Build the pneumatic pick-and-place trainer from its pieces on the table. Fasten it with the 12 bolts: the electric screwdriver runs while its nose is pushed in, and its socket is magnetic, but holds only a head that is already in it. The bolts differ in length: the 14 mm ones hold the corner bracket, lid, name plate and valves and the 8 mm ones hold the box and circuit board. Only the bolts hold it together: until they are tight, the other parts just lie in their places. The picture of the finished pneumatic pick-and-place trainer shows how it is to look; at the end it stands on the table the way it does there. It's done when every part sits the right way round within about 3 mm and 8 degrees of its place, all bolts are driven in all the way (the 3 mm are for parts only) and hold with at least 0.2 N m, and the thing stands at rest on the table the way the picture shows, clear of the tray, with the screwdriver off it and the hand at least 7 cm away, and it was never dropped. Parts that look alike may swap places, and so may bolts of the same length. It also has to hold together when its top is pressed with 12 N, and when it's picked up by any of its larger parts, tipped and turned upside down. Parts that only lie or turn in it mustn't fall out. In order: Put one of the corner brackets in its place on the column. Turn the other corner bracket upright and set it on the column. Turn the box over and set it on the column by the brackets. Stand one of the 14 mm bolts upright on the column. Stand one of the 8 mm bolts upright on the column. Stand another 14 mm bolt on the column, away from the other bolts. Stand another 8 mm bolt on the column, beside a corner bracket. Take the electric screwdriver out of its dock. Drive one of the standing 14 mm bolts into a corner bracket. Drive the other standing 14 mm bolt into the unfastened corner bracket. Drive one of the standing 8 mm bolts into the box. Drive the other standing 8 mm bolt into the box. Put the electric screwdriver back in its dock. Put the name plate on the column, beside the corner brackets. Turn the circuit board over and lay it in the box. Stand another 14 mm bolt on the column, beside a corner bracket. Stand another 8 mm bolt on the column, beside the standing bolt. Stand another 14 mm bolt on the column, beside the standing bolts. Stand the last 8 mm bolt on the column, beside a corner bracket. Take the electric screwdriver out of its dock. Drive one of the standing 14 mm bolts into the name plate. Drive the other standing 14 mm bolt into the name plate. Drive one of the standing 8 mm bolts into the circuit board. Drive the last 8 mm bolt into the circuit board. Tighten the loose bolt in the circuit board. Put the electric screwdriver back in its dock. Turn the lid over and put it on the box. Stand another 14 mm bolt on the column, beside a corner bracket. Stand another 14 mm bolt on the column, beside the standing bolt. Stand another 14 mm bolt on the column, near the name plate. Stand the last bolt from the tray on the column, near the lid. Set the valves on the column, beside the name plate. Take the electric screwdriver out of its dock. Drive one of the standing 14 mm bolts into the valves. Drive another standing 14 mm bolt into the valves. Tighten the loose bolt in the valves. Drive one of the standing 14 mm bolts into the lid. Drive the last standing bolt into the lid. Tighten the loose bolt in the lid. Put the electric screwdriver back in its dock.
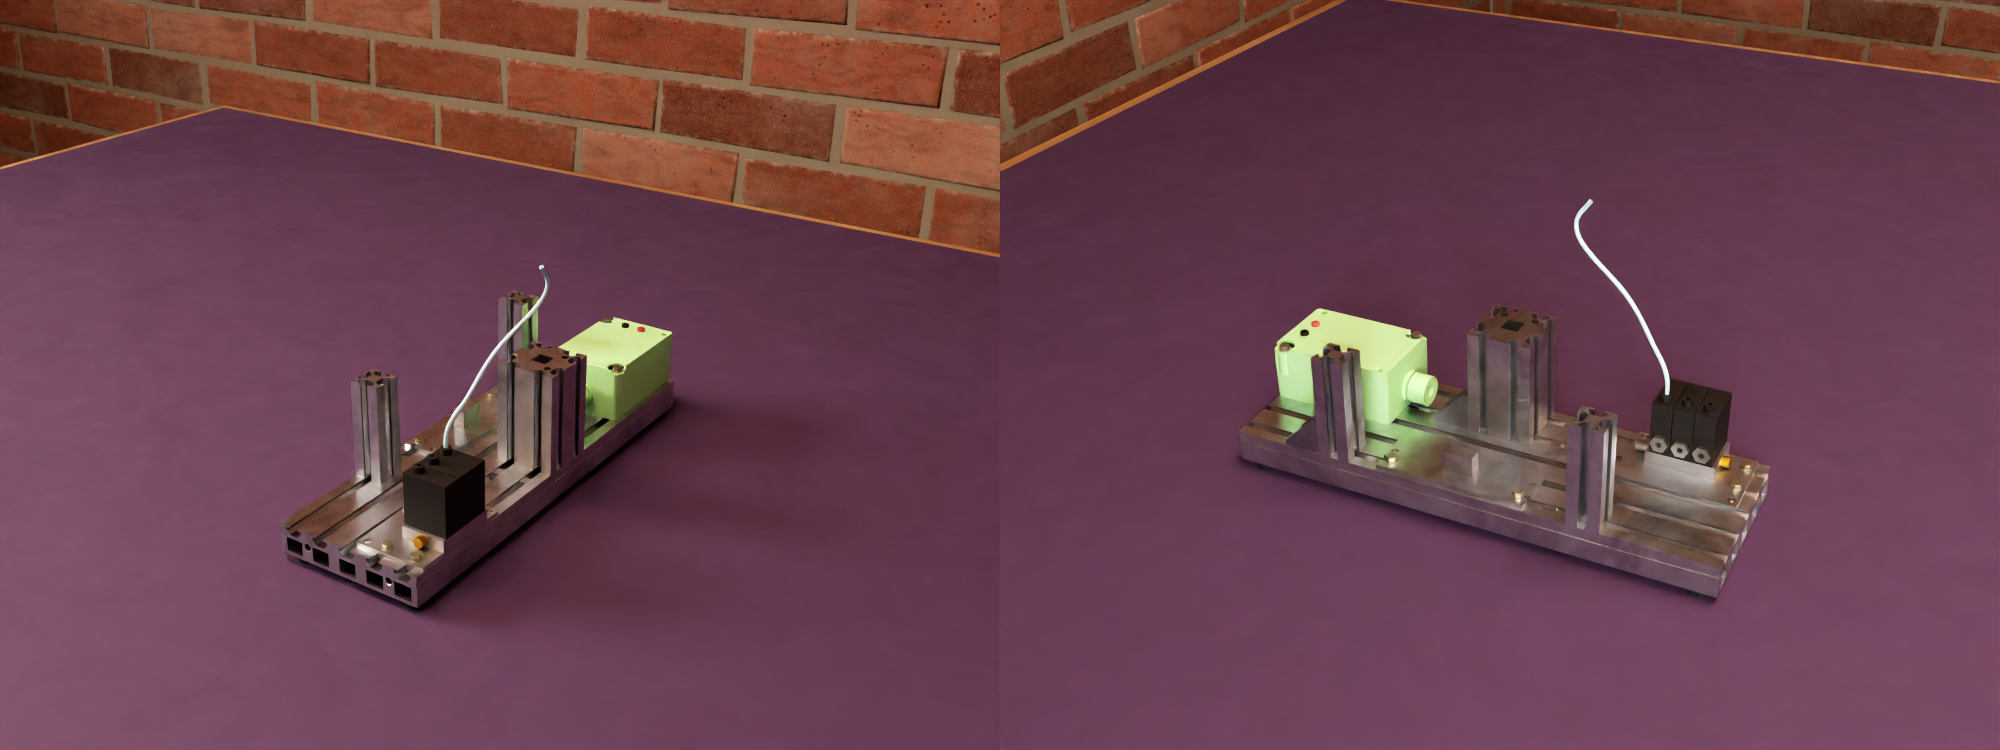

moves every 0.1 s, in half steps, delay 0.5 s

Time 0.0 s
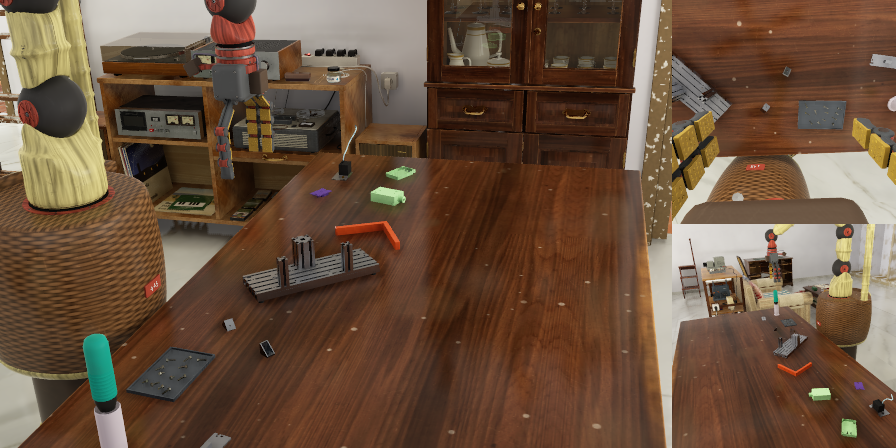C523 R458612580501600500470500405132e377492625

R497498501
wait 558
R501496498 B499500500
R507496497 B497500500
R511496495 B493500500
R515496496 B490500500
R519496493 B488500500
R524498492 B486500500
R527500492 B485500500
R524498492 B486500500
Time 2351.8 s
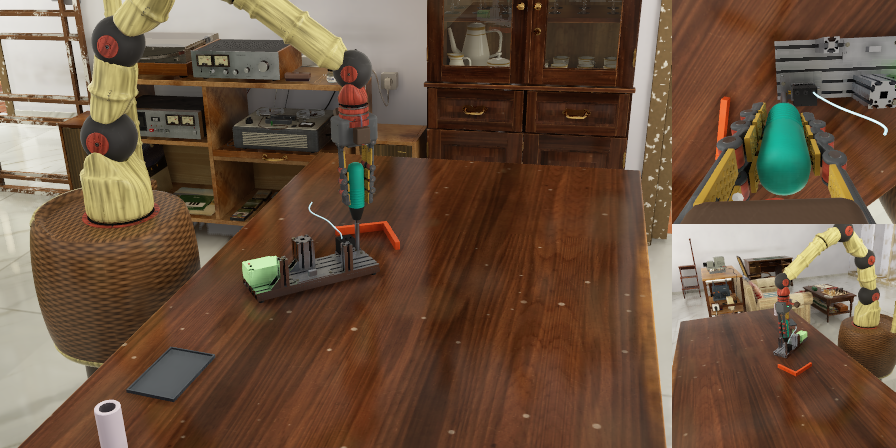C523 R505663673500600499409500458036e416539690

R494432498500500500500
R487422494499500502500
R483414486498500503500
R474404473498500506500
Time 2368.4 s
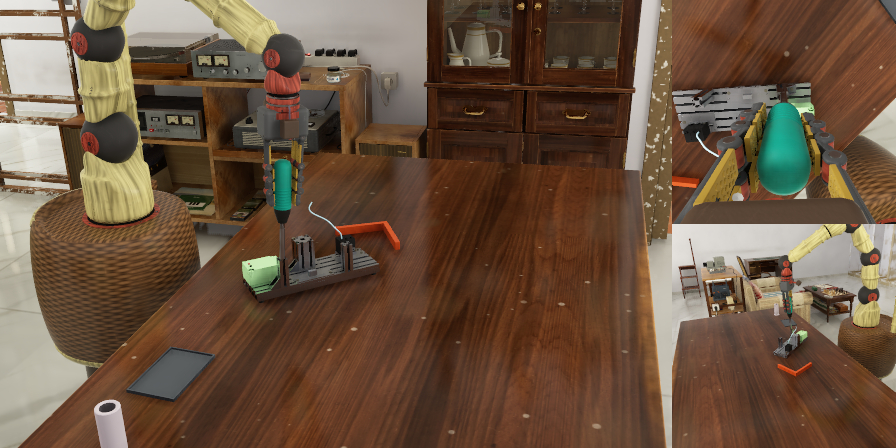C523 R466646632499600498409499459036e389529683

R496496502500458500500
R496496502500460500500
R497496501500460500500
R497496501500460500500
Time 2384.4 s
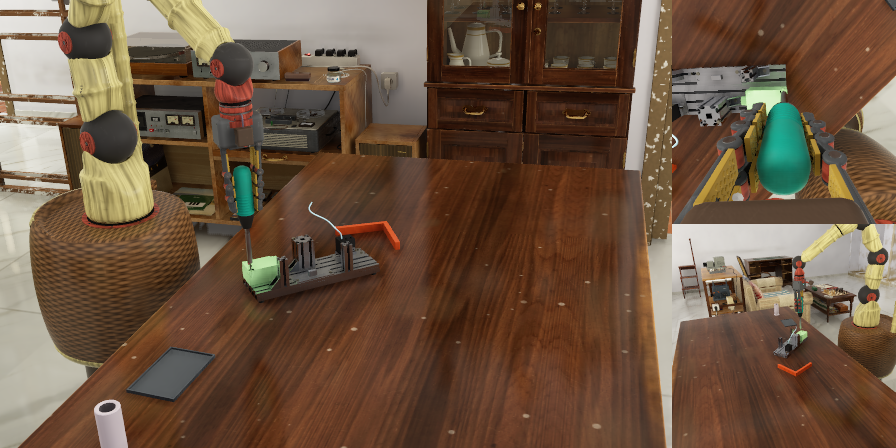C523 R448650635500600500409500458036e376527689

R499508502
R499504502
R499498502
hold
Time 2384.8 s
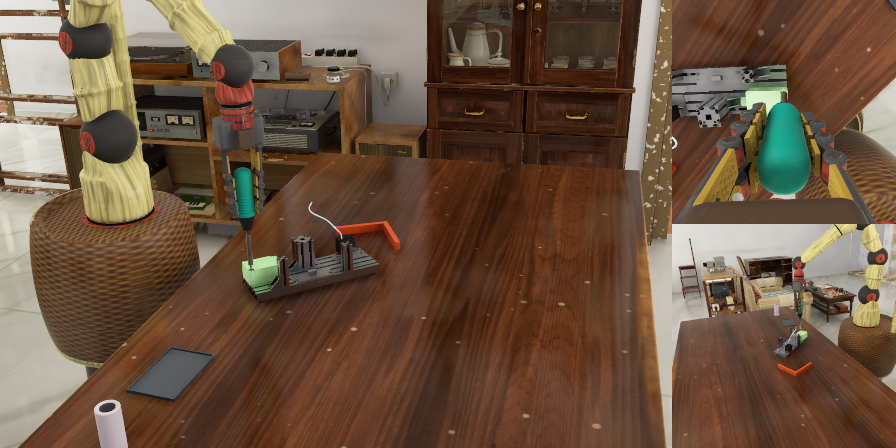C523 R448651635500600500409500458036e377527689

hold
hold
hold
hold
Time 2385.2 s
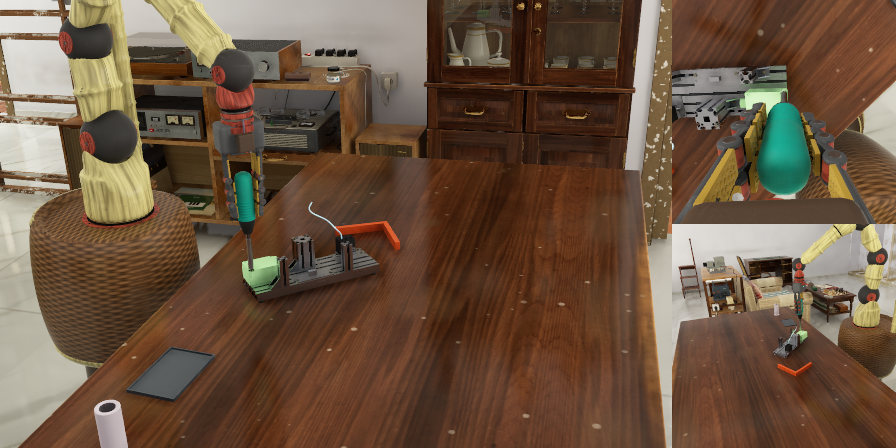C523 R448653635500600500409500458036e377527688

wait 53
R497494501
R497492501
hold
hold
hold
hold
hold
hold
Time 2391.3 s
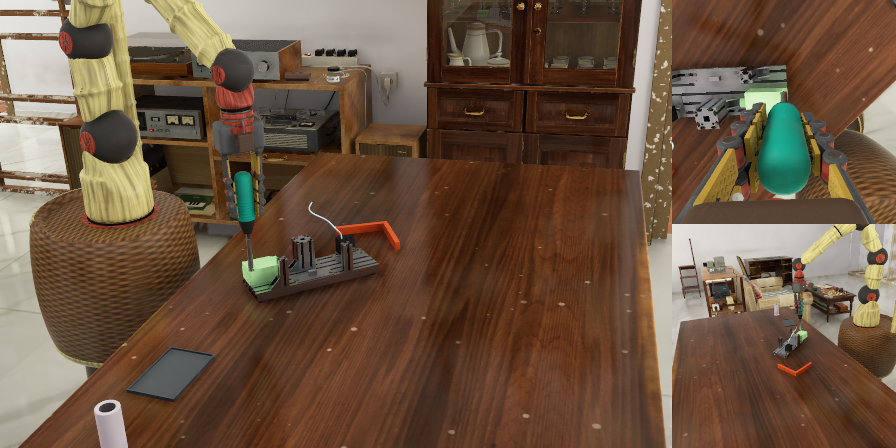C523 R448653635500600500409500458036e377527688

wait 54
R497496501
R496498502
hold
R496496502
R497496501
hold
hold
hold
hold
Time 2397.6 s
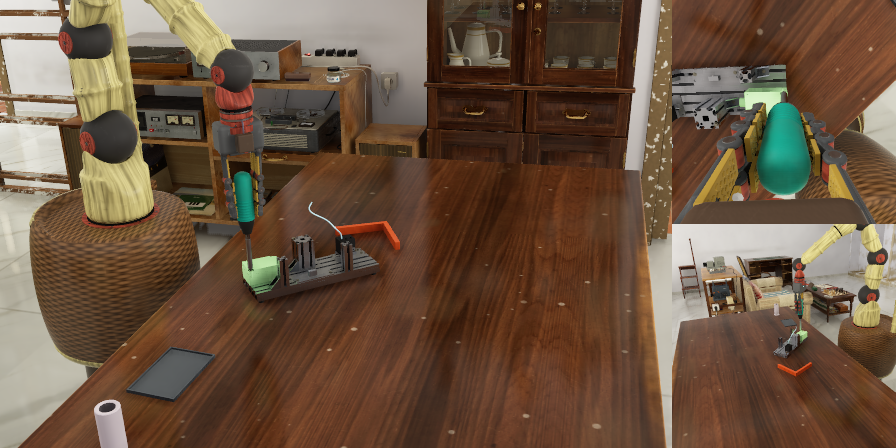C523 R448653635500600500409500458036e377527688

hold
hold
hold
hold
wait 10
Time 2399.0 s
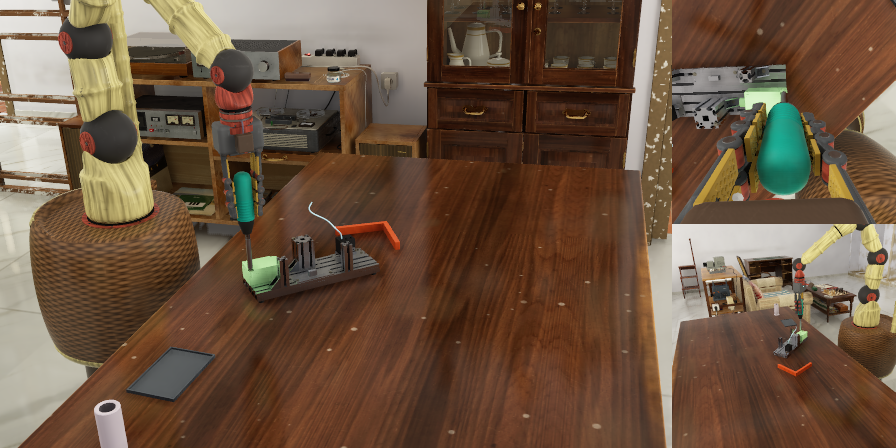C523 R448653635500600500409500458036e377527688

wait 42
R498498499
hold
R497496501
R499496502
hold
hold
hold
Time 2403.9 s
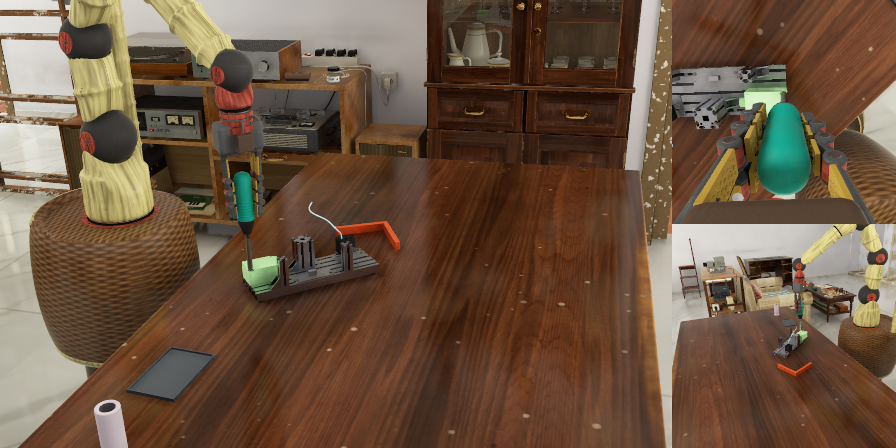C523 R448653635500600500409500458036e377527688

hold
hold
hold
hold
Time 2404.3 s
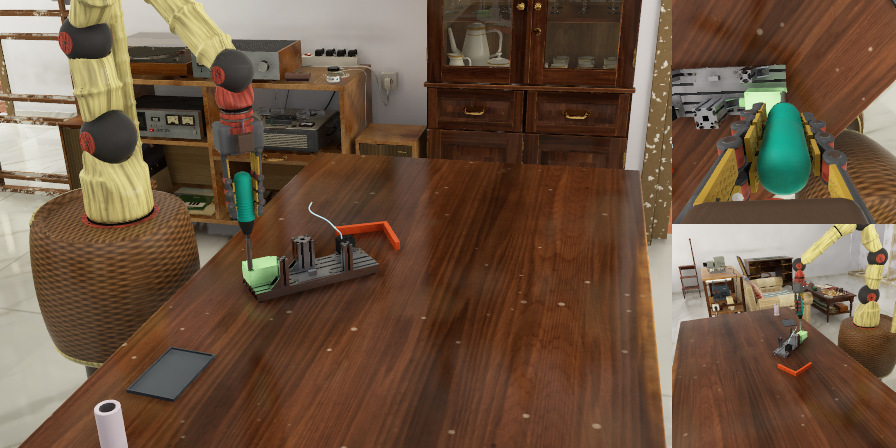C523 R448653635500600500409500458036e377527688

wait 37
R498496499
hold
R500496500
hold
hold
R496496502
hold
R494496501
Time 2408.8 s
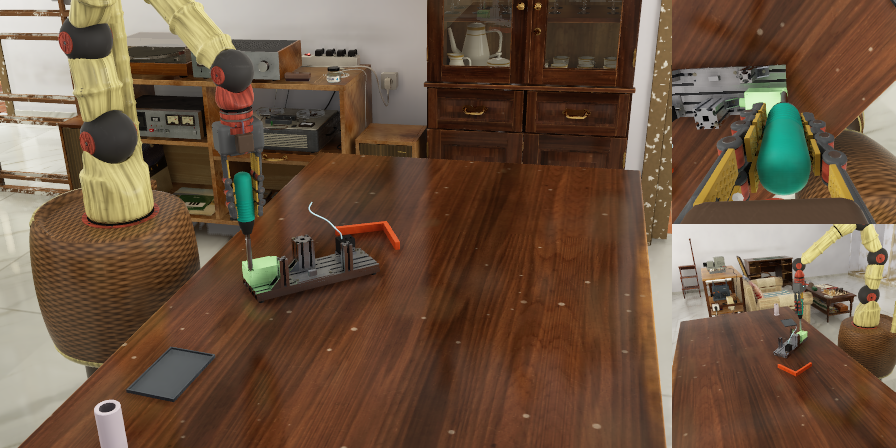C523 R448653635500600500409500458036e377527688

R496496499
R497496498
R499496497
hold
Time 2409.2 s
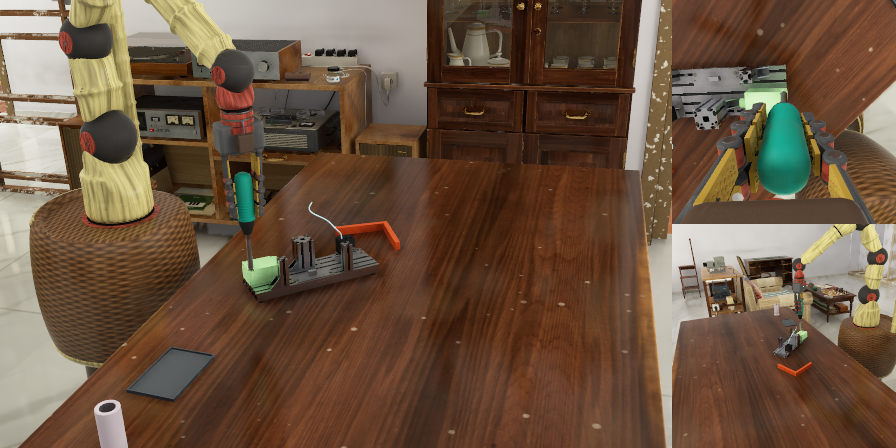C523 R448653635500600499409500458036e377527688

R500496500
R499496502
hold
hold
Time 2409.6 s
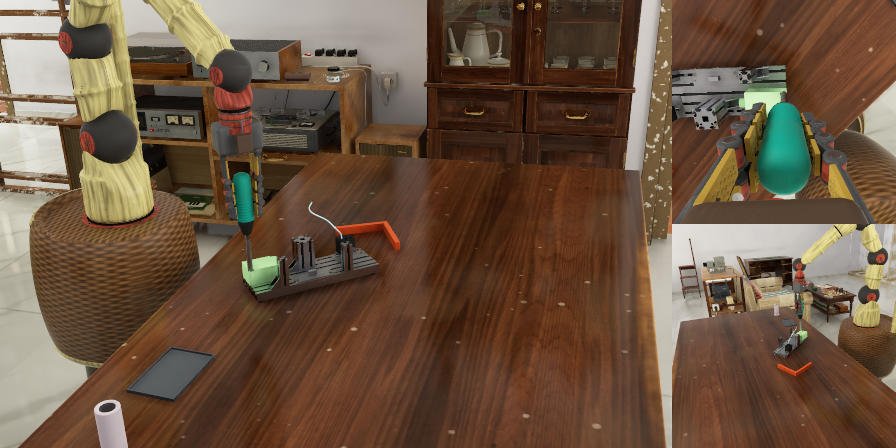C523 R448653635500600500409500458036e377527688

hold
hold
hold
hold
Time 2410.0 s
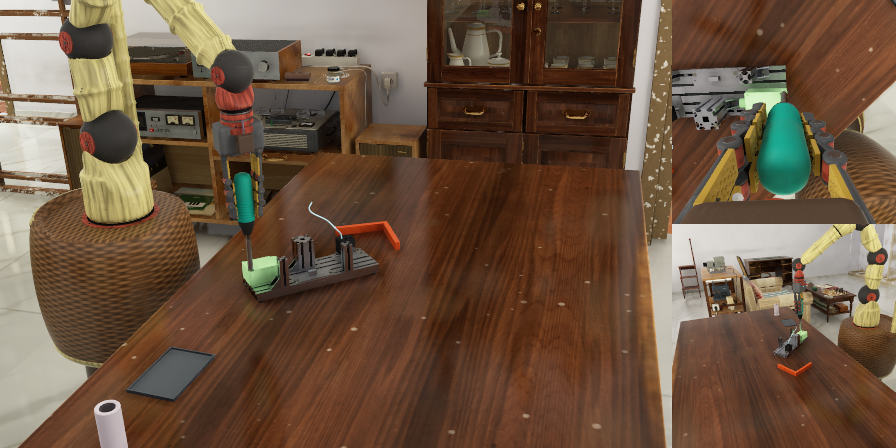C523 R448653635500600500409500458036e377527688

hold
hold
hold
hold
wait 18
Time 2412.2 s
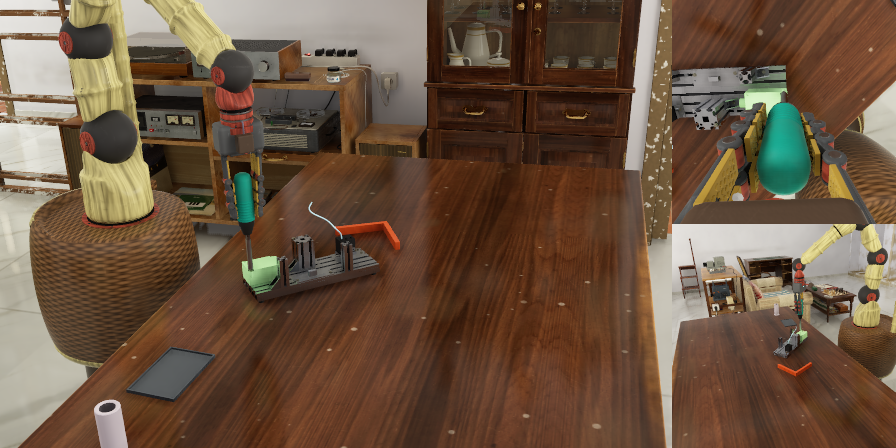C523 R448653635500600500409500458036e377527688

hold
hold
hold
hold
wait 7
